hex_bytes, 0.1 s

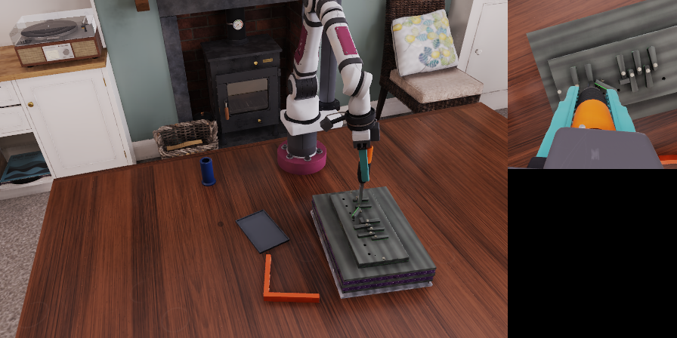R 251 637 842, 17 98 -4, -22 -1 -98, 30. Camera 1604, -3 59 81, 100 5 0

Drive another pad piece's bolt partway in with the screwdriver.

804808808800800800FFF
